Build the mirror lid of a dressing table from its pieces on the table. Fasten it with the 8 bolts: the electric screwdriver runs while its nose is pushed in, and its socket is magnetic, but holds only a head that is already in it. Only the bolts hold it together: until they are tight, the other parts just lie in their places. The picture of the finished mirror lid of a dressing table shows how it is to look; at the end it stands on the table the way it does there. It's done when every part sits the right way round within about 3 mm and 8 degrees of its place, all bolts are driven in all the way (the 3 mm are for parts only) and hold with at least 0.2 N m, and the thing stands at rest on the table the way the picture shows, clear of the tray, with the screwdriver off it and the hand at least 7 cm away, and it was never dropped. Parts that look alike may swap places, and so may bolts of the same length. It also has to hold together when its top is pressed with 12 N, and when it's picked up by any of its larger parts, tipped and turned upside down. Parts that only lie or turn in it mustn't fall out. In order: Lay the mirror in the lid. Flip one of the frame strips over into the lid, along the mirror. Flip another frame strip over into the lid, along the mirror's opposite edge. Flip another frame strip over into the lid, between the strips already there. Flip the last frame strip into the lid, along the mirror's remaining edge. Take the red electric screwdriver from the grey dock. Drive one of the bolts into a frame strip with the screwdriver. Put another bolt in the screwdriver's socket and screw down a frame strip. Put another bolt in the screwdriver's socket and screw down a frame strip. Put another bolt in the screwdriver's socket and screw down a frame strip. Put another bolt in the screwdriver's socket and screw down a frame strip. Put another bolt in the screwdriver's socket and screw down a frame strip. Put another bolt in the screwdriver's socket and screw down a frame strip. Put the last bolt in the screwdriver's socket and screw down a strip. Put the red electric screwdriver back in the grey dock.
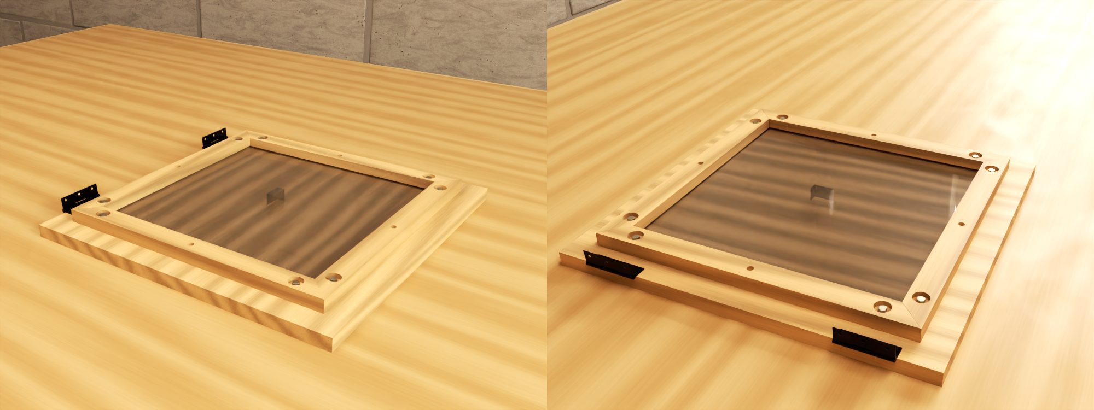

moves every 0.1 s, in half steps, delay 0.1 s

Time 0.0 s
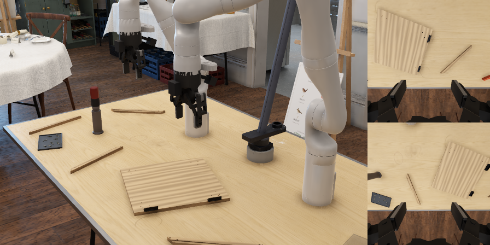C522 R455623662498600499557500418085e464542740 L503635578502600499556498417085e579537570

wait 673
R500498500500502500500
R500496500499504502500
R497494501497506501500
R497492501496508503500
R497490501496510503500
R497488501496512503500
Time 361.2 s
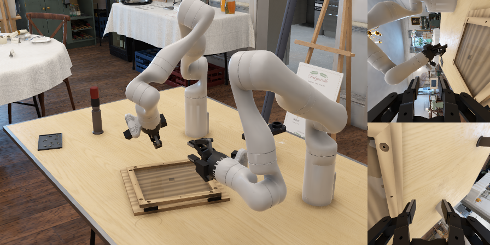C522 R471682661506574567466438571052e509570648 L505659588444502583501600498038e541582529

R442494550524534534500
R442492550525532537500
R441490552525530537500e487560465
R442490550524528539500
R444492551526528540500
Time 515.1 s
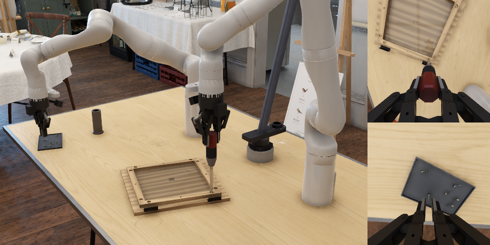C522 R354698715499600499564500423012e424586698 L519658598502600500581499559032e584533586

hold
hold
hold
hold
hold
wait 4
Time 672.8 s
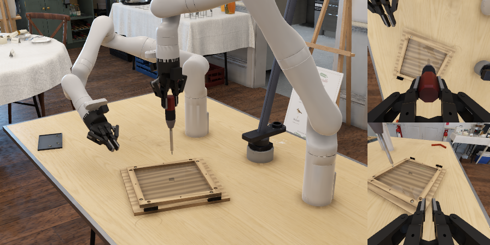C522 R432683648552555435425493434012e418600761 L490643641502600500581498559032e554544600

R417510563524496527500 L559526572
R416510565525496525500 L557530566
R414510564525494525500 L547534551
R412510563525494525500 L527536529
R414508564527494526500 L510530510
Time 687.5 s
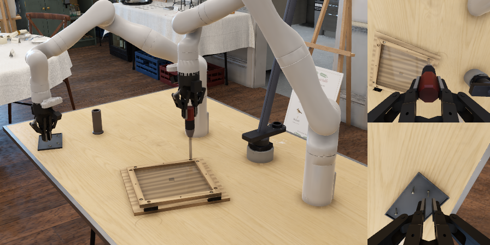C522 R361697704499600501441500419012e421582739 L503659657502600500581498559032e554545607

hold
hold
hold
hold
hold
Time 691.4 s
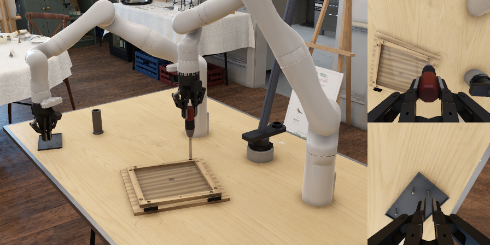C522 R361697704499600501441500419012e421582739 L503659657502600500581498559032e554545607

hold
hold
hold
R500502500500500500503
R500512500500500500503 L500504500
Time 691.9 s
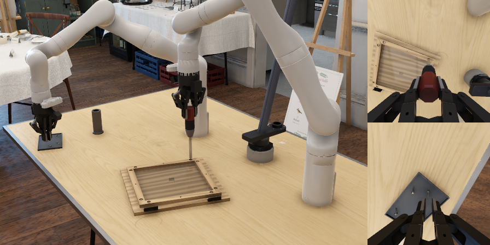C522 R361697704499600501441500419012e421582739 L503659657502600500581498559032e554545607

R500524500500500500503 L500508500
R502528501500500500495 L502512501
R500520500 L502510501
R500514500
R502510501 L500510500
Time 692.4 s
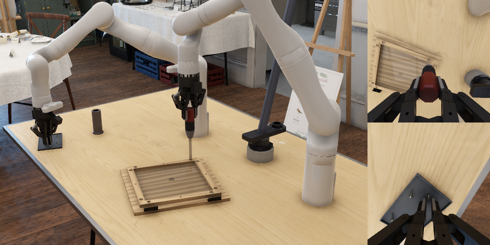C522 R361703704499600501441500419010e420585739 L503660657502600500581499559032e553545608

R502506501
R500504500
hold
R500504500500500500495
R500504500500500500495
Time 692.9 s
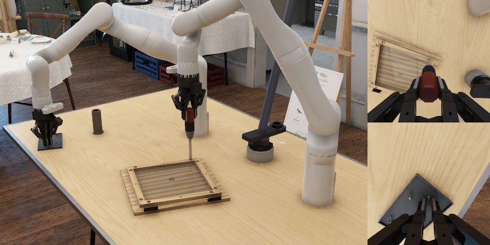C522 R361703704498600501441500419010e420585739 L503660657502600500581498559032e553545608

R500504500500500500495
R500500500
L500508500
hold
R500504500
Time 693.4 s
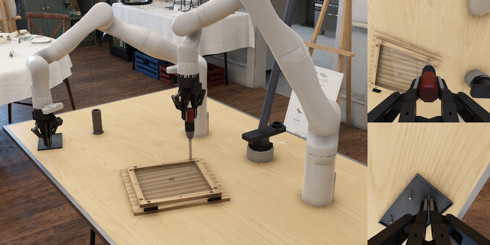C522 R361703704498600501441500419002e420585739 L503661657502600500581498559032e553545608

hold
hold
hold
hold
hold
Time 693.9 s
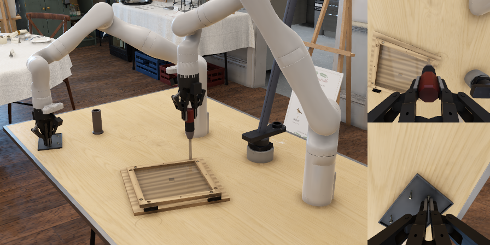C522 R361703704498600501441500419002e420585739 L503661657502600500581498559032e553545608

hold
hold
hold
hold
hold
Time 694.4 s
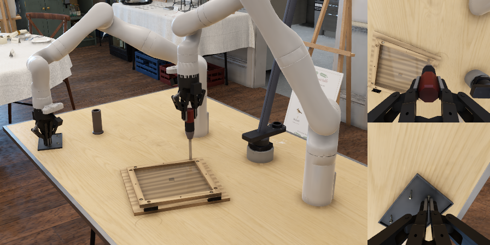C522 R361703704498600501441500419002e420585739 L503661657502600500581498559032e553545608

hold
hold
hold
hold
hold
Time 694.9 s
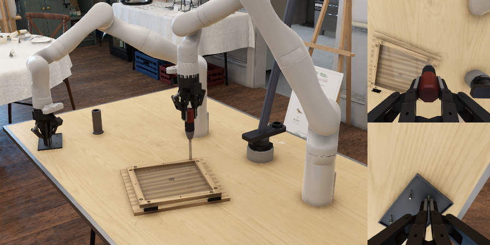C522 R361703704498600501441500419002e420585739 L503661657502600500581498559032e553545608

hold
hold
hold
hold
hold
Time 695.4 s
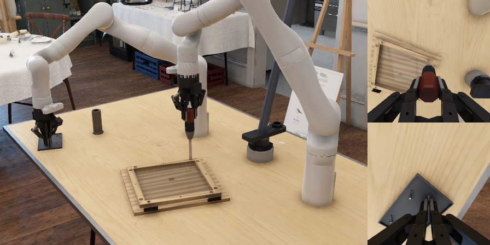C522 R361703704498600501441500419002e420585739 L503661657502600500581498559032e553545608

hold
hold
hold
hold
hold
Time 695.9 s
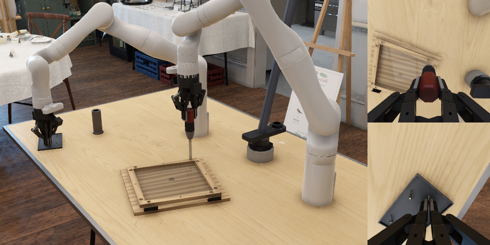C522 R361703704498600501441500419002e420585739 L503661657502600500581498559032e553545608

hold
hold
hold
hold
hold
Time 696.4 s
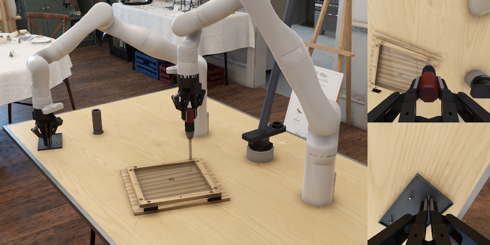C522 R361703704498600501441500419002e420585739 L503661657502600500581498559032e553545608

hold
hold
hold
hold
hold
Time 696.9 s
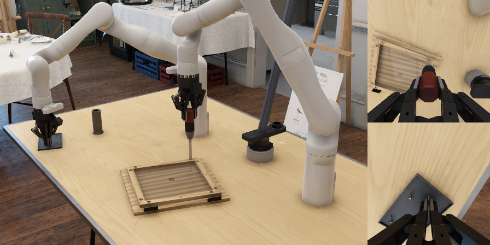C522 R361703704498600501441500419002e420585739 L503661657502600500581498559032e553545608

hold
hold
hold
hold
hold
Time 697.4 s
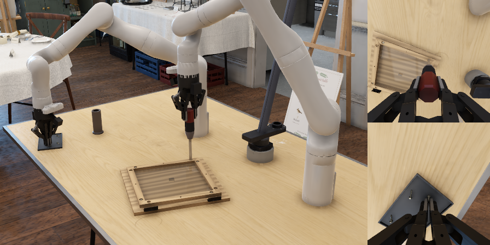C522 R361703704498600501441500419002e420585739 L503661657502600500581498559032e553545608

hold
hold
hold
hold
hold
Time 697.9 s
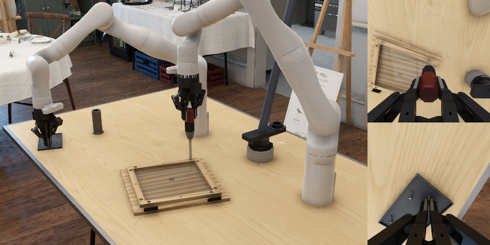C522 R361703704498600501441500419002e420585739 L503661657502600500581498559032e553545608

L503508499
hold
hold
hold
hold
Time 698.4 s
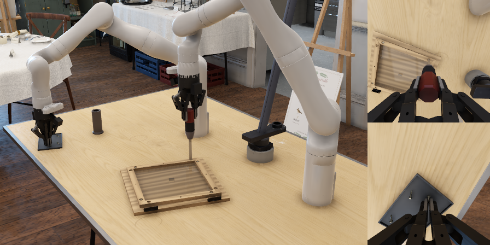C522 R361703704498600501441500419002e420585739 L503661657502600500581498559032e553545608

L500508500
hold
hold
hold
L502508501
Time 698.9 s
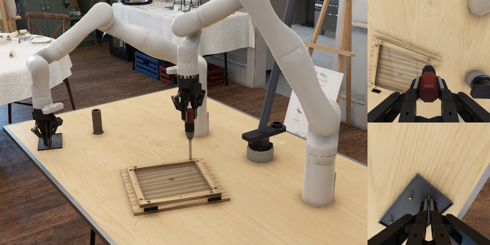C522 R361703704498600501441500419002e420585739 L503661657502600500581498559032e553545608

hold
L501510498
hold
hold
hold
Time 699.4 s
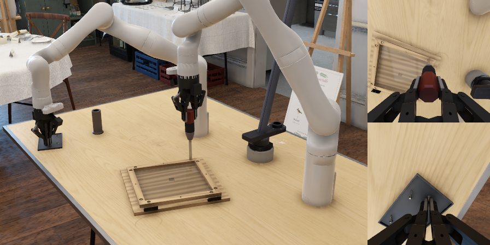C522 R361703704498600501441500419002e420585739 L503661657502600500581498559032e552546608

L503510499
hold
hold
hold
hold
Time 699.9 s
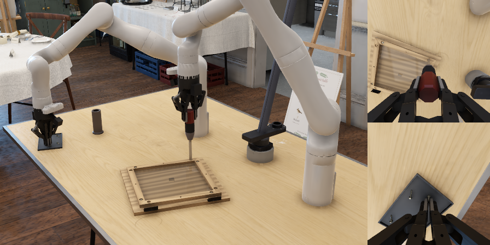C522 R361703704498600501441500419002e420585739 L503662657502600500581498559032e553545608

hold
L503510499
hold
hold
hold
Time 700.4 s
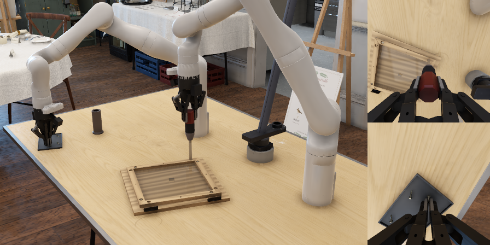C522 R361703704498600501441500419002e420585739 L503662657502600500581499559032e553545608

L501510498
L500510500
hold
hold
hold
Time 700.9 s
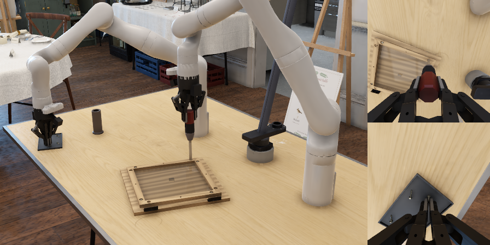C522 R361703704498600501441500419002e420585739 L503662657502600500581498559032e552546608

hold
hold
hold
hold
hold
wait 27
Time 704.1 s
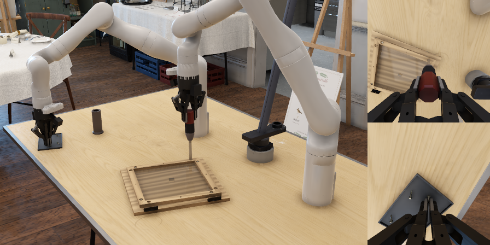C522 R361703704498600501441500419002e420585739 L503662657502600500581498559032e552546608

hold
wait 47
R500498500
R500482500 L503502499
R506460494498500499500 L503494499
R521442479492502493500 L503490499
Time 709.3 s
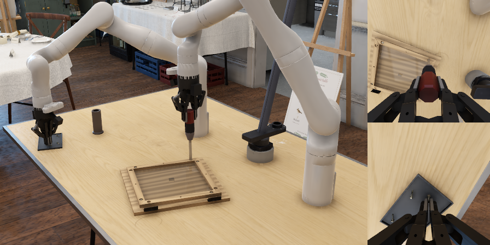C522 R361701704499600501441500419002e420584739 L503661657502600500581498559032e552546608

R545448464484504487500 L503488499
R569470449478504481500 L502480501
R583488437474506476500 L498472499
R592494430473506474500 L490462492
R590490429471506475500 L478448478
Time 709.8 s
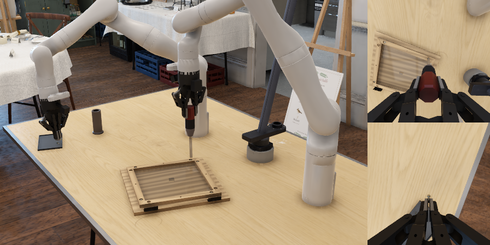C522 R380692689515597481437495422002e424579746 L502656657502600500581498559032e555544607

R591490432471506475500 L462440458
R592492434472506473500 L449442440
R590492433472506473500 L442450431
R590494433473506471500 L442460431
R590494433473506471500 L442470431
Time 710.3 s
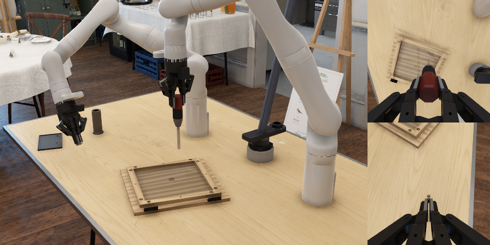C522 R404689671535583457431491428002e423584754 L489642641502600500581498558032e554544600

R593492432472504473500 L442476431
R590492433473504474500 L442482431
R590490433474504472500 L442484431
R587488434473504471500 L444482432
R585486433473504471500 L451484441
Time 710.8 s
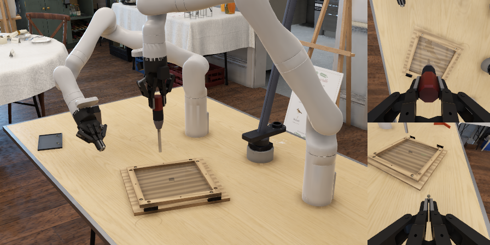C522 R426687654550562440427492432002e419595760 L475637625502600500581498558032e548547595

R586488431474504472500 L461490455
R586488431474504472500 L476494473
R587490434474504472500 L489496487
R586492436476504473500
R582496436479502477500
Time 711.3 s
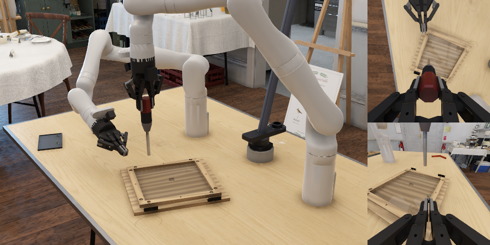C522 R451684634560530426423497436002e412624762 L468635616502600500581498559032e542551591

R573502438483502481500
R562506443487502486500
R550508452493500492500
R537506463
R522502473
